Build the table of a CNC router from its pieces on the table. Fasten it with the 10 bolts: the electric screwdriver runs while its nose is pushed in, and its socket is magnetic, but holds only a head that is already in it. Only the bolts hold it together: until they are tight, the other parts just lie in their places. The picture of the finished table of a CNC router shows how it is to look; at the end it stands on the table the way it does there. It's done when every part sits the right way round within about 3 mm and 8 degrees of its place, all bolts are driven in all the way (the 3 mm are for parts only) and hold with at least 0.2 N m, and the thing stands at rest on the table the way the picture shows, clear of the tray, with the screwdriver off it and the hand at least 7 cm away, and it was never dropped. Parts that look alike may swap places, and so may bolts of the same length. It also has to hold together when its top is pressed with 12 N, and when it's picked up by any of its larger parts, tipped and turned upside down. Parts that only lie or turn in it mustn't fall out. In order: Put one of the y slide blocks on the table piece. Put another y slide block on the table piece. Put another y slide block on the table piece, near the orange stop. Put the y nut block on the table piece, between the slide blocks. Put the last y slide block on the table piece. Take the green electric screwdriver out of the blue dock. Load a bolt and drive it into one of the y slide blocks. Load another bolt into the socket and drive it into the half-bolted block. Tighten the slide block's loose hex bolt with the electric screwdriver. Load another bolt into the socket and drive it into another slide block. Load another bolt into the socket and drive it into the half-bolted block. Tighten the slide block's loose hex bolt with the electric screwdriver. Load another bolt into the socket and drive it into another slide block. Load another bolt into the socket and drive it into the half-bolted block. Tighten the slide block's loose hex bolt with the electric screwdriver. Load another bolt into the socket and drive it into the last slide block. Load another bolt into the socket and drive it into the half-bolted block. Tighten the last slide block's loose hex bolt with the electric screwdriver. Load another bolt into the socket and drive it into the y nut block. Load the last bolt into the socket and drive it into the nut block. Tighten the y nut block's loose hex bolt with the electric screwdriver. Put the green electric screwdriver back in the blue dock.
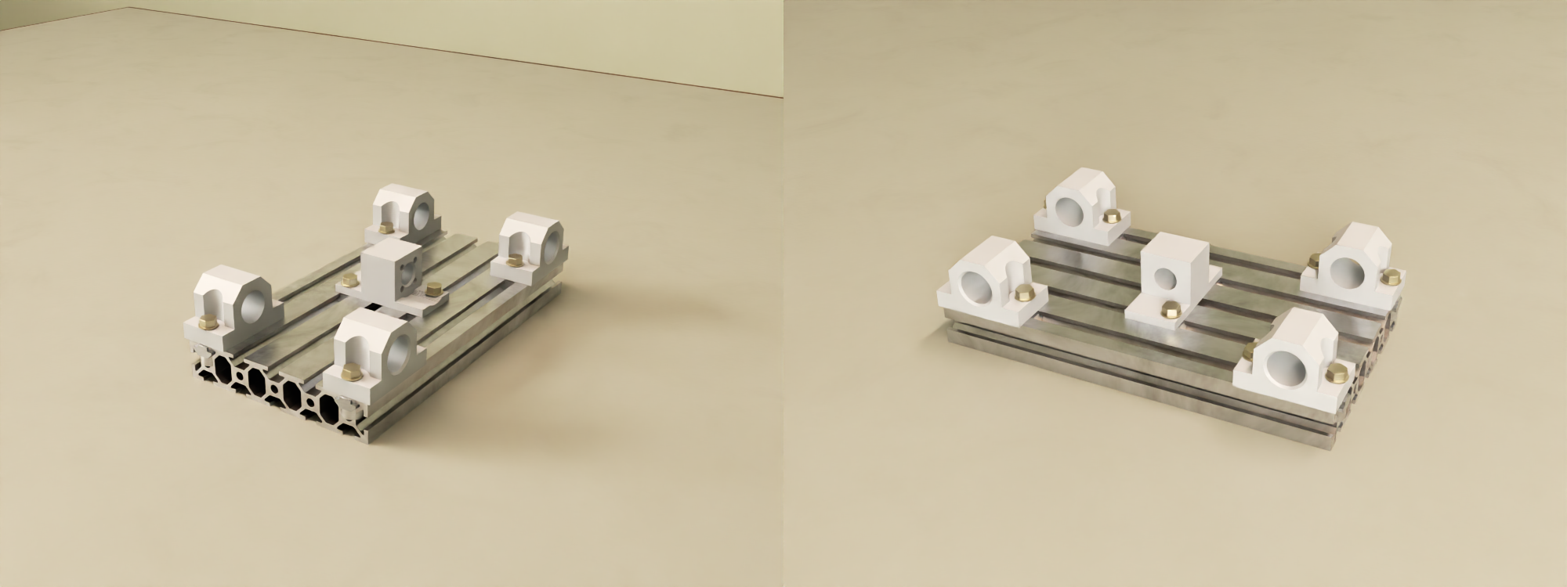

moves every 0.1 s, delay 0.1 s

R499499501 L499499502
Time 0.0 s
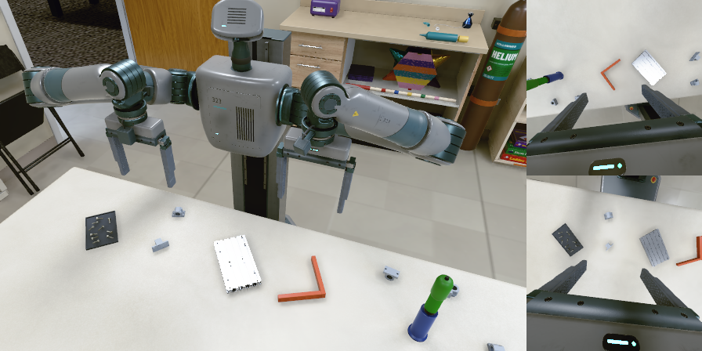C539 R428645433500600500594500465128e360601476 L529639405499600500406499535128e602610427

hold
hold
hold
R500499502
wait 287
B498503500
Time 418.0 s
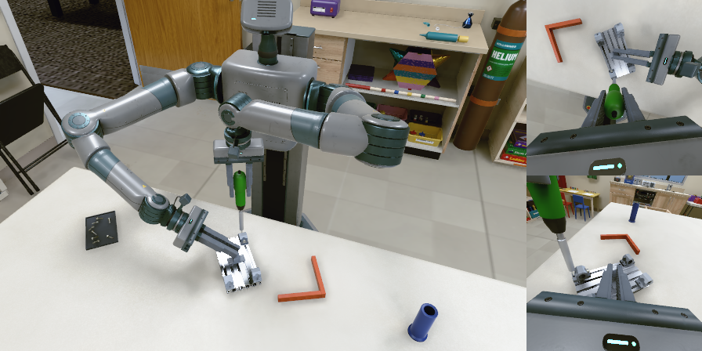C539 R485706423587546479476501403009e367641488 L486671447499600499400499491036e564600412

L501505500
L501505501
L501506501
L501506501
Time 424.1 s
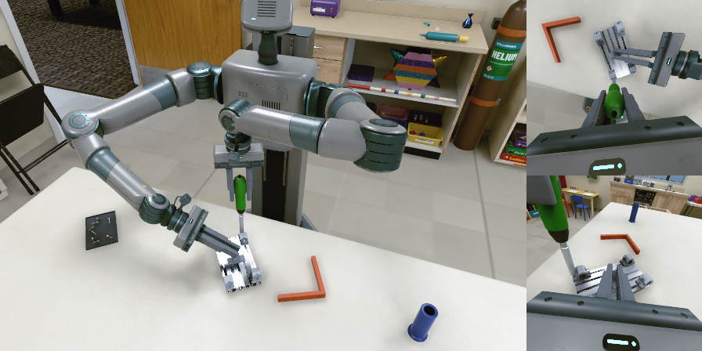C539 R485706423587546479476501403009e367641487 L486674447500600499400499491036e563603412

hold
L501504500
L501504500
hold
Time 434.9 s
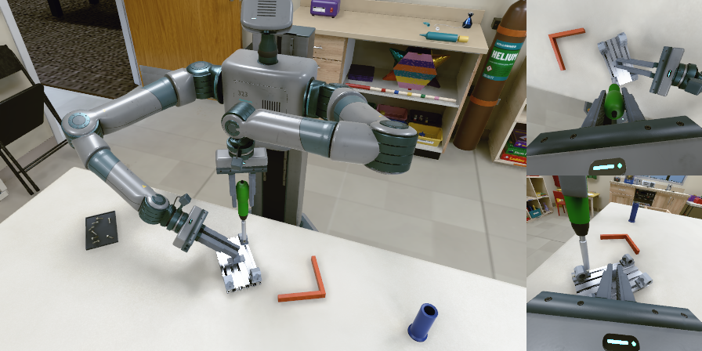C539 R485706423587546479476501403009e367642488 L488673439500600499400499491036e569604411

L501505502
L501504502
L501504501
L501505501
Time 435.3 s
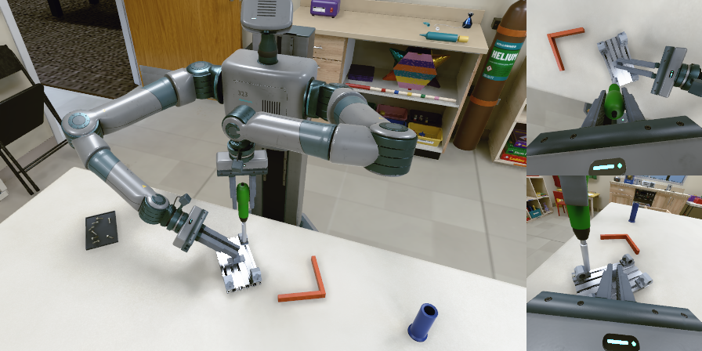C539 R485706423587546479476501403009e367641488 L488674439499600499400499491036e569605411

L501506501
L500505501
L500505501
hold
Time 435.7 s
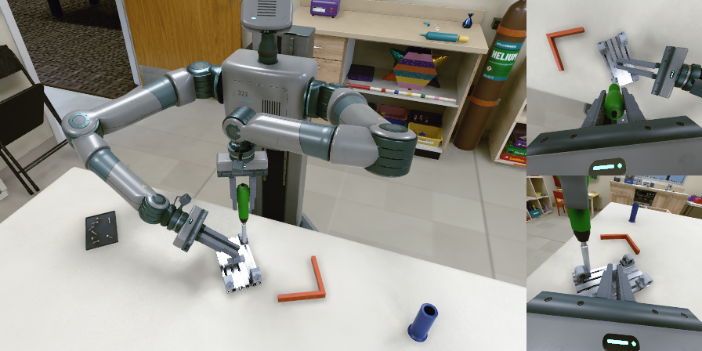C539 R485706423587546479476501403009e367641488 L488676439499600499400499491036e569606411

L501503500
hold
hold
hold
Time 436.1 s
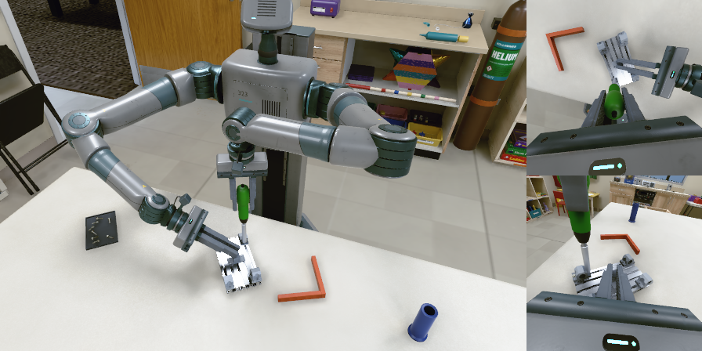C539 R485706423587546479476501403009e367641488 L488676439499600499400499491036e569606411

hold
L501503500
hold
hold
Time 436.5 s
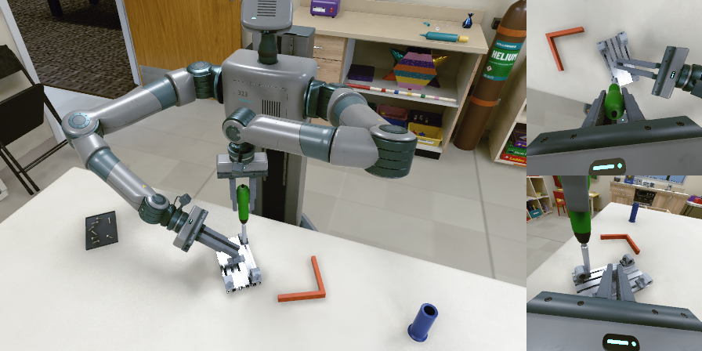C539 R485706423587546479476501403009e367641488 L488676438499600499400499491036e569606411

hold
hold
L501503501
hold
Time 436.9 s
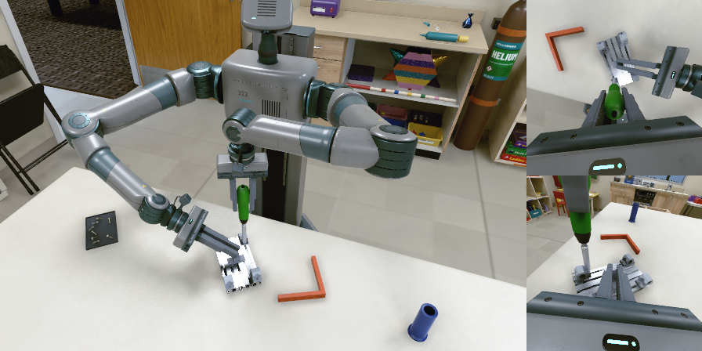C539 R485706423587546479476501403009e367641488 L488676438499600499400499491036e569606411

hold
hold
L501503501
hold
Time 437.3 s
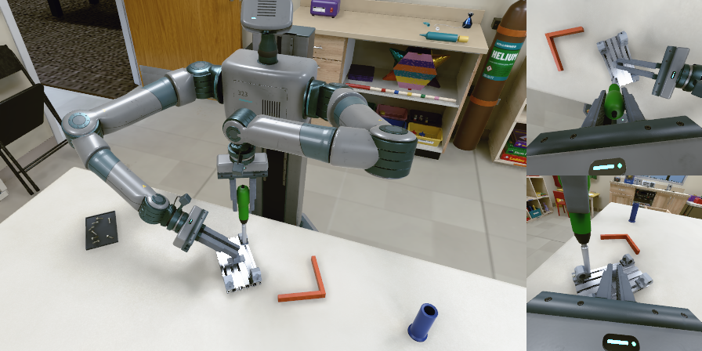C539 R485706423587546479476501403009e367641488 L488676439499600499400499491036e569606411

L500503500
hold
hold
hold
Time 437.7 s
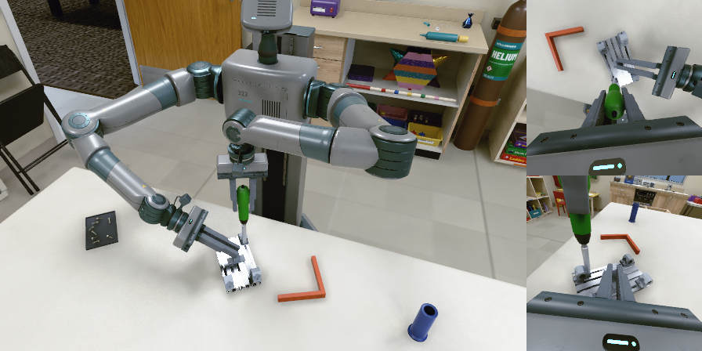C539 R485706423587546479476501403009e367641488 L488676438499600499401499490036e569606411

hold
hold
L501503501
hold
hold
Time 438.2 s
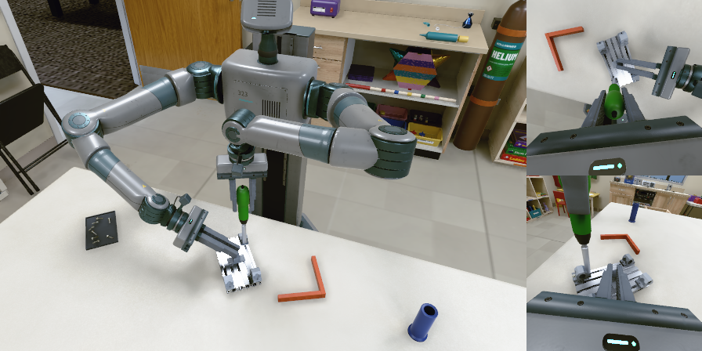C539 R485706423587546479476501403009e367641488 L488677439499600499400499491036e569606411

hold
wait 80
L501500501
L501496501
L501490500
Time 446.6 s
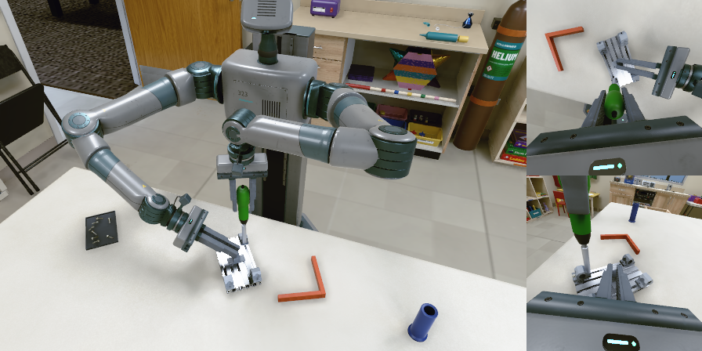C539 R485706423587546479476501403009e367641488 L488676439499600499400499491036e569606411

L501483500
L500471500
L500463501e501478506
L500466502
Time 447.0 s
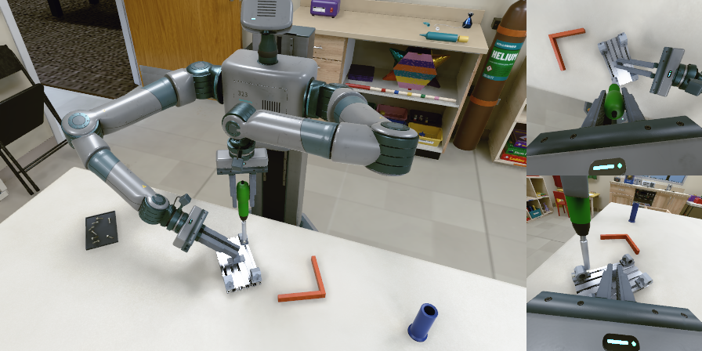C539 R485706423587546479476501403009e367641488 L488668438499600499400499491036e569602412

R501502502 L500474502
R501496501 L500484501
R501487501
R500475501502500501500
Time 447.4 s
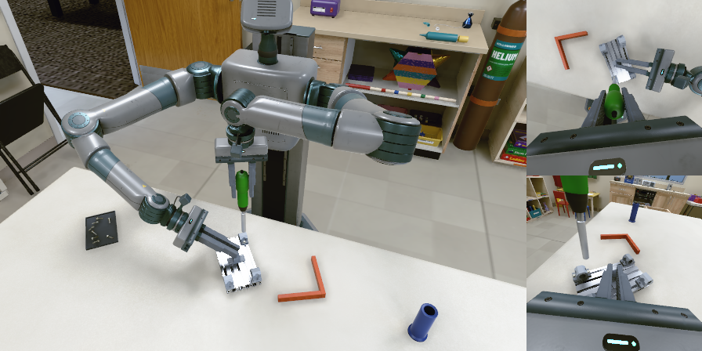C539 R485705423586546480476501403009e367640487 L488663438499600499400499491036e570598413

R497467501504502501500
R490473503509505501500
R482483506515508501500
R473494508522512501500
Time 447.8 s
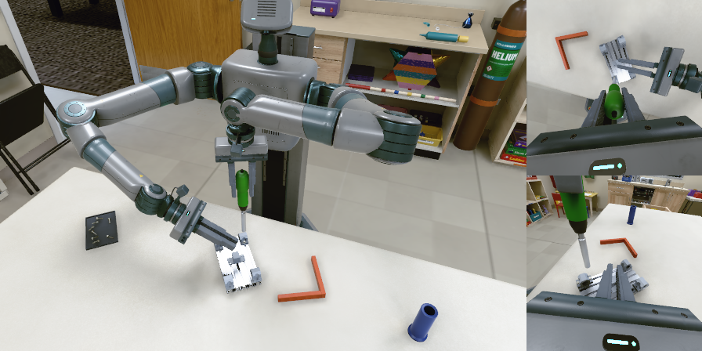C539 R481696424585549480471512405009e366630488 L488663438499600499400499491036e570598413

R467499510527515501500
R463503511530518501500
R461504511531520501500
R460505511532521501500
